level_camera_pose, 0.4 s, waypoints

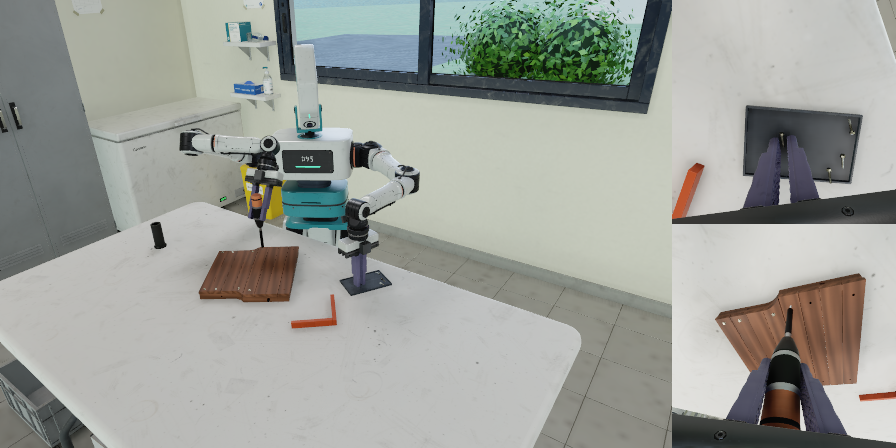R -311 703 1536, -21 84 -50, 92 0 -39, 36. L 40 859 1334, 0 100 0, 82 0 58, 10. Base. Camera 875, -2 44 90, 100 4 0
R422676634479584450592500461036 L510715584500600500582500558010 B500500500

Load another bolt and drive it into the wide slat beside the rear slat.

R422677634479584450592500461000 L510715584500600500582500558009
